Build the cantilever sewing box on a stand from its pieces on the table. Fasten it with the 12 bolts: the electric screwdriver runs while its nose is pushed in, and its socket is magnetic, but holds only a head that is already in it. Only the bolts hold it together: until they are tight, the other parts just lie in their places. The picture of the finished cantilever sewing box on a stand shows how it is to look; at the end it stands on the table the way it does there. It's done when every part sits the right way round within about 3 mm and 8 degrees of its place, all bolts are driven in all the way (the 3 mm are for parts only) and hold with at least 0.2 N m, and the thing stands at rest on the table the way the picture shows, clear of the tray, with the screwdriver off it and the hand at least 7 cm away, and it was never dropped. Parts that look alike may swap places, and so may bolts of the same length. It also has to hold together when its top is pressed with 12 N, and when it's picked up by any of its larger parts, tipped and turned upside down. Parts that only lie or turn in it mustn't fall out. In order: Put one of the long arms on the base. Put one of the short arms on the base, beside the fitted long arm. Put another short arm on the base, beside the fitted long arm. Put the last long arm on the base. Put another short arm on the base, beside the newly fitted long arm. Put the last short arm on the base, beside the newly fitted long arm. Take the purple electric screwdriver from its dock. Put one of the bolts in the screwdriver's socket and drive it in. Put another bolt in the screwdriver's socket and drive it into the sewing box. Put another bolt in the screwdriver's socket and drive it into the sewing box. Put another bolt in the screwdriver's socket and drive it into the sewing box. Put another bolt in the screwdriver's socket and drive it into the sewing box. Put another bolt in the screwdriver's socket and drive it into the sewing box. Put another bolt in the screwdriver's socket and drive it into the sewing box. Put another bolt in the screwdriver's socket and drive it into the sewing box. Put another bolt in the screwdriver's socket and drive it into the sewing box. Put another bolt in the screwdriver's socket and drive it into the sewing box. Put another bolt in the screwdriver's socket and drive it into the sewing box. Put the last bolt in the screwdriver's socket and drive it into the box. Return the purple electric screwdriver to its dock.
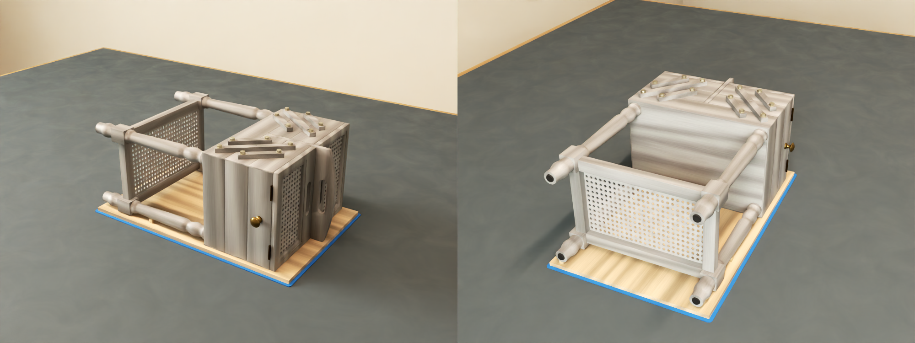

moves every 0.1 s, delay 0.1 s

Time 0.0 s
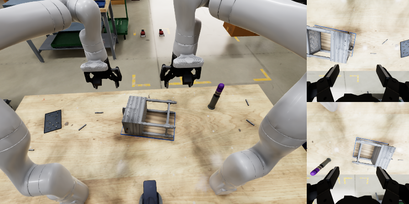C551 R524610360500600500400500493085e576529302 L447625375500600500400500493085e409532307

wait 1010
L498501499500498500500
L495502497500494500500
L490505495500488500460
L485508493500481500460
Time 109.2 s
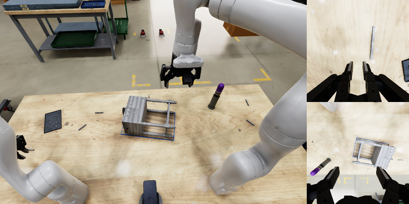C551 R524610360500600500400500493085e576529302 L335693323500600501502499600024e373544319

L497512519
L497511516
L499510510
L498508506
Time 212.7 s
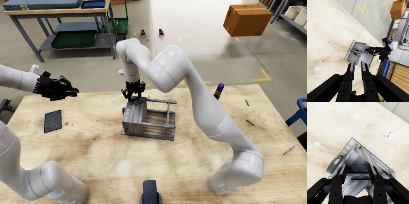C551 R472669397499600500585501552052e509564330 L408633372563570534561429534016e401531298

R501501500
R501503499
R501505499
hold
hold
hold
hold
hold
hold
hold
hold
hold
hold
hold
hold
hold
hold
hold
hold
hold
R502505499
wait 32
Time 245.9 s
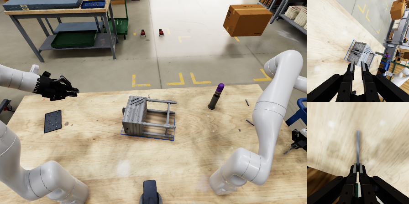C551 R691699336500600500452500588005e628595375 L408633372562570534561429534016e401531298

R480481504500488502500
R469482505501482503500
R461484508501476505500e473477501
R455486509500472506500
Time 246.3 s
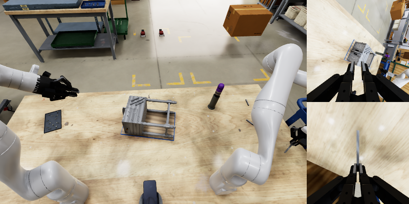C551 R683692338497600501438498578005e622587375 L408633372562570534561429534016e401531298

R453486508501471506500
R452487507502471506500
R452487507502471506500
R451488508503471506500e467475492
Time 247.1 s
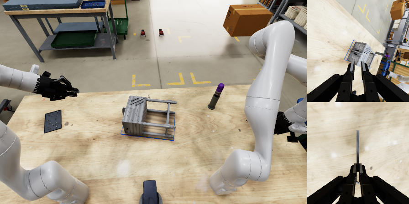C551 R644681344482598499402482504005e594564369 L408633372562570534561429534016e401531298

R454486510506471507500
R454486510507472506500e472476475
R452486509507472506500
R452486508508472506500
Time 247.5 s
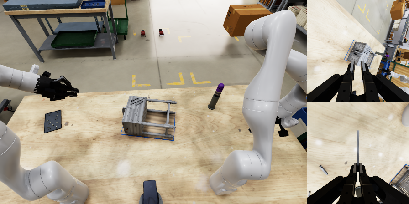C551 R624675348474596499411475461005e582553359 L408633372562570534561429534016e401531298

R453486507509472506500
R454487507509472507500 L503500501
R453487507509472507500 L507501502500501500508
R452487507510473507500e487483467 L515501503500503500500
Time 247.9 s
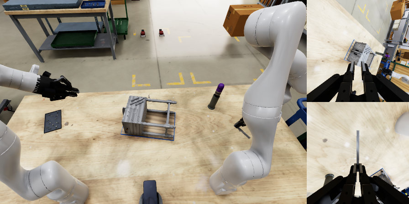C551 R604669351466594498438476426005e572543345 L408633373562570534561429534016e401531298

R451487506511473506500 L524501503500504501500
R452487508512474506500 L535501504500506501500
R452487509512474507500 L541500504500507501500
R453487510513474507500 L545501505500507500500
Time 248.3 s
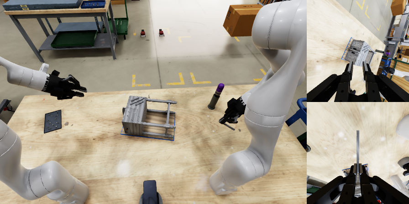C551 R584664355459591497474485404005e568536330 L418633374564571530564429531024e403530297

R453486509513474507500 L547501506500507500500
R454485508514474507500 L547501505500507500500
R454484508515475507500 L545500503500507500500
R453485508515475507500 L544500503500508500500
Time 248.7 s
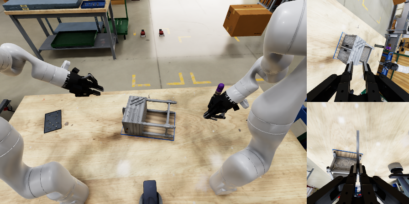C551 R564658359451587496514504401005e567533319 L437634376567571523567429524024e406530299

R451488509515475507500e496498490 L545501504501508500500
R452490510516476507500 L546500505501507500500
R454490510516477507500 L546500506500507500500
R453488509517477507500 L546500506500507500500
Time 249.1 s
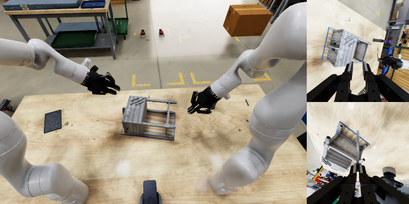C551 R544653363445583496547527416005e567531314 L457634378569571515569430516024e408531302

R452487508518477507500 L546500505501507499500
R452486508518477507500 L542500505501507499500
R454485509518477507500 L534501505500506499500
R455486509519478507500 L525501503500504500500
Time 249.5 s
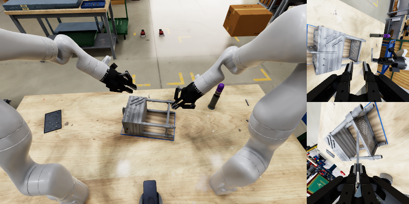C551 R523648366438579496568550447005e565531312 L476634380570571507570429508024e411533310

R455486509519479508500e490502503 L518500502501502500500
R458488508518481507500 L511498501501501499500
R463490507516483506500
R472492505512488505500
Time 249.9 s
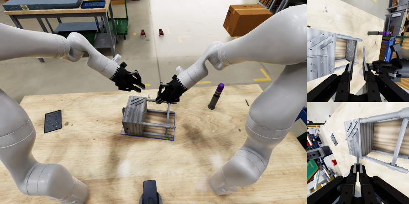C551 R504642370433574496573566486005e562532313 L484634381571570504570429505024e412534314

R483494505508493503500 L499500500500500500500
R492497504504496502500
R497499502
hold
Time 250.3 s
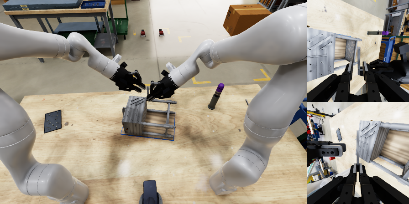C551 R495639371430571495571570505005e560533314 L484634381571570504570429505024e412534314

hold
hold
hold
R500500500
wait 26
L501501500
hold
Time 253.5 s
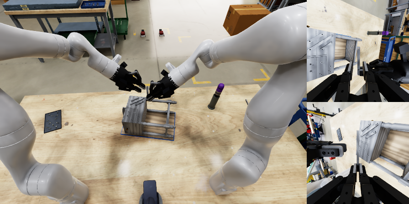C551 R495639371429571495571571505005e560533315 L484634381571570504570429505024e412534314

L503503499499500501492
L506505499
L508506499
L508507499500500501500
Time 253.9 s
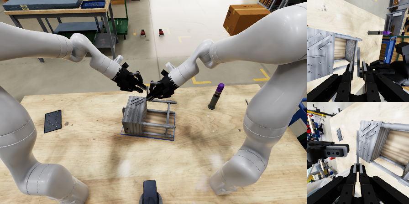C551 R495639371429571495571571505005e560533315 L486636381570571504571429505015e413534315

L508506499
L507505499499499501500
L504504500
L502503501
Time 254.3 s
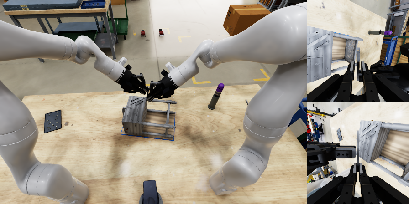C551 R495639371429571495571571505005e560533315 L489638380570572503572430507016e414535316

L502502501
hold
hold
hold
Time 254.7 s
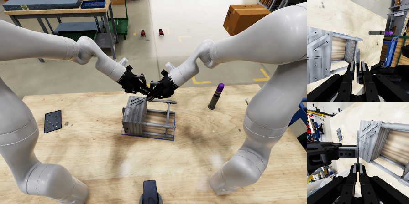C551 R495639371429571495571571505005e560533315 L490639381569572504572430507016e415535317

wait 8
L500500500500500500484
hold
hold
hold
hold
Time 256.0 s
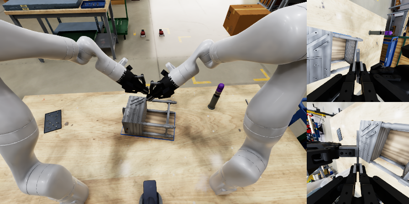C551 R495639371429571495571571505005e560533315 L490639381569572504572431507007e415535317

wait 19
R500500500500500500514
R500500500500500500510
hold
hold
hold
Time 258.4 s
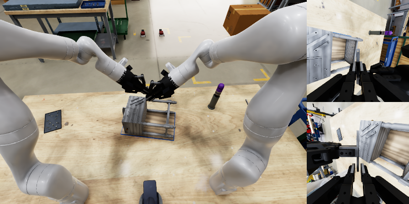C551 R495639371429571495571571505022e560533315 L490639381569572504572430507007e415535317

R502498500
R504496500
R509491501
R513488502500500500508
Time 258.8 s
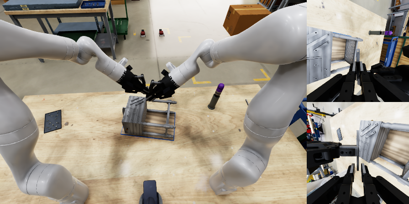C551 R496638371429571495571571505016e560532314 L490639381569572504572430507007e415535317

R520488502501500499500 L499499499501501500500
R526492501501499498500 L497498499502502501500
R534499502501497498500 L494499498505506503500
R539506503501496497500 L492501497509511505500
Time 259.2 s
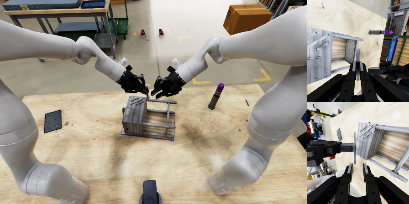C551 R504634372430572496571570506024e565531311 L489639380569572504572431505007e415535317

R544512502502496496500 L491504495514518508500
R547515502502496495500 L492506493518524511500
R549516502502495495500 L493509492520528512500
R549517502502495495500e499504518 L492511492520529512500
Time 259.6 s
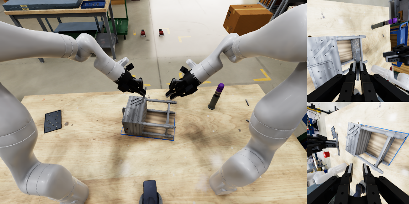C551 R522638373434575495574566512024e567531313 L485640379562579502576441473007e415534314

R549518502502495495500 L491513492519530512500
R548519501501495495500 L493513491518532513500
R549519501501494495500 L494512491517533513500
R549518500502494495500 L494512492516533513500
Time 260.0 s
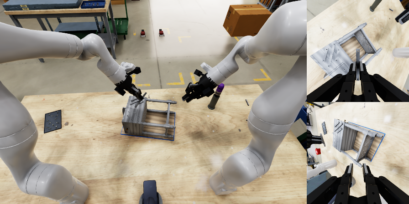C551 R543645373440580493578560519024e568533321 L482645375548588501561467428007e416534313

R549517501502495495500 L493512492513534512500
R547517501501495495500 L493512491512534512500
R547517502501495495500e506510525 L492512492510535512500
R548517503502495495500 L493513491509535512500
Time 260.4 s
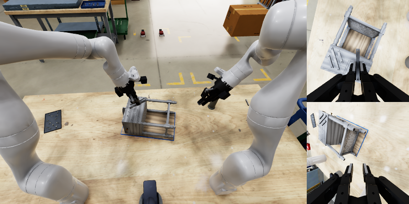C551 R563652374446584490580554527024e571536330 L479650372532595501521494402007e418534314

R548517502502495495500 L493513492508535512500
R546517501501494495500 L494512491506536512500
R546517502501494495500 L493512492505535512500
R547517503501495495500 L493513493503534511500
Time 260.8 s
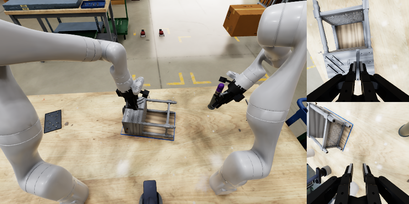C551 R584659374453587489581548535024e576541340 L476655369515599500468505405007e421535317

R547517503501495495500e515515524 L494515494502529509500
R547519501501494495500 L496517495501522507500
R548519501501495495500 L497516496500513505500
R548518502502495495500 L499512498500507502500
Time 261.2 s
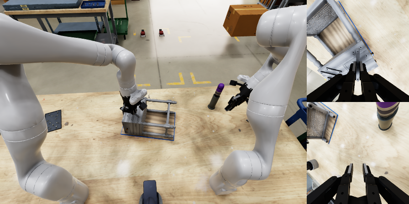C551 R604666375460591486580542542024e584547350 L474662366502600499431501428007e424538322

R546517503501494495500 L500508499
R545516502501494495500e520517518 L500504499
R546516502501495496500
R549516502501495495500
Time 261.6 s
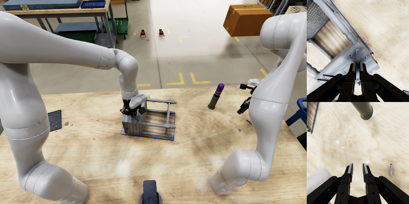C551 R623674376467593485579536549024e593554358 L474665366500600499426499432007e426539324

R549517502501495495500
R549516502501494496500e525520513
R544518500501495496500
R536520500501496496500
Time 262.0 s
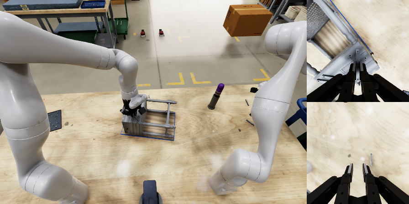C551 R644681377474595484577531556024e604562364 L474665366500600499427500432007e426539324

R525520500500497497500 L500500500500500501500
R516518502
R506514502 L500501500
R502509500
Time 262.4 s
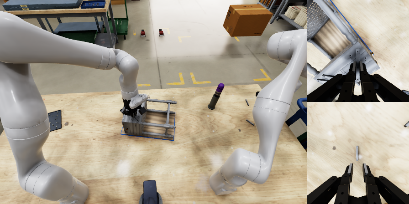C551 R656689377478596483575528560024e612569367 L474665366499600499427499432007e426539324

R500504500
hold
hold
hold
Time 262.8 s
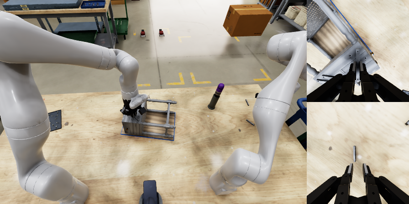C551 R656691377478596483575528560024e613571368 L474666366499600499427499432007e426539324

hold
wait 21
L500501500
L500502500
L500504500500500499500
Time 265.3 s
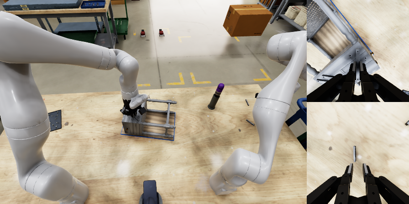C551 R656691377478596483575528560024e613571368 L474666366499600499427499432007e426539324

L501504500
L501504500
L500503500
L499503500
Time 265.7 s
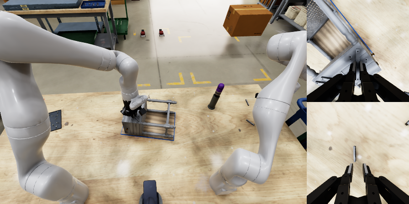C551 R656691377478596483575528560024e613571368 L474667366500600499427500432007e426539325

L500503500
L500503500
L500503500
hold
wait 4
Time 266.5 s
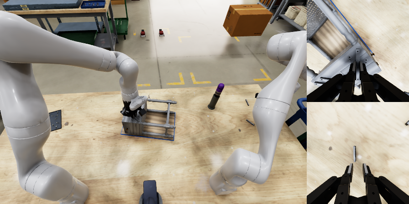C551 R656691377478596483575528560024e613571368 L474668366500600500427500432007e426539325

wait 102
R500500500501500499500 L500503501500500500515
R499501500502500498500 L500503501500500500509
R496503500503500496500
R492506500505500493500
R489508500507500491500
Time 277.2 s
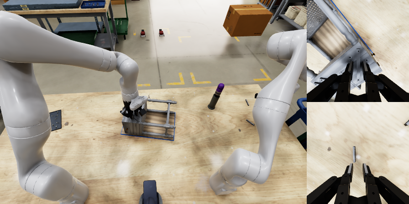C551 R656692377481597485576524560024e611569367 L473668366499600499427499432016e426539325

R487509500509500489500e474480491
R487511499508500489491 L500500500
R489511499506500491500 L500496500
R493510499504500494500 L500491500
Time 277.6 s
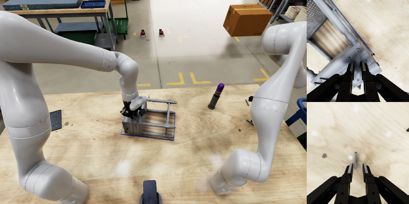C551 R651696377495600496578506562023e601561364 L474669366500600500427500432016e427540326

R496509499 L500485501
R499508500501500499500 L499482500
R500506500 L499480501
R500503500 L499481500
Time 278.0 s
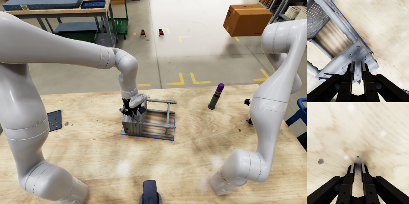C551 R649700377500600500578500562015e600560363 L473663366500600500427500432016e425538323

R500501500 L500487500
R500501500 L501492499
L500497499
hold
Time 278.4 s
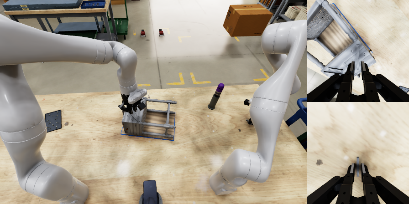C551 R649701377500600500579500562015e600561363 L473657366500600500427500432016e423537320

hold
R500500500500500500485
hold
hold
hold
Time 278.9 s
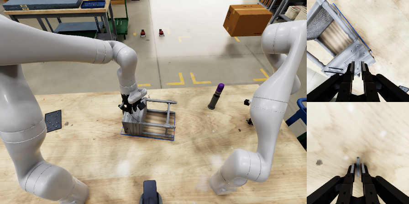C551 R649701377500600500579500562005e600561363 L473657366500600500427500432016e423536319

hold
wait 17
R500498500
R500495500
R499489501
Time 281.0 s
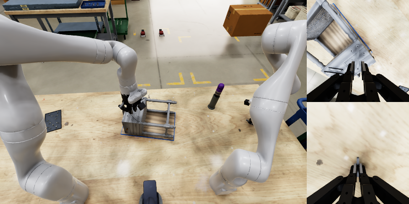C551 R649701377500600500579500562005e600561363 L473657366500600500427500432016e423537319

R496483501500500501500
R490475501500501502500
R484471501499503503500
R477467502499504504500e478484486
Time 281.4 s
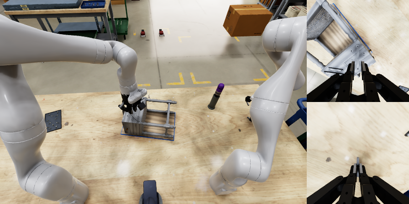C551 R646692377498600501579501561005e597556360 L473657366500600500427500432016e423537319

R474465501499504506500
R470464501499504506500
R467464501498505507500
R465464502498505507500e479485480
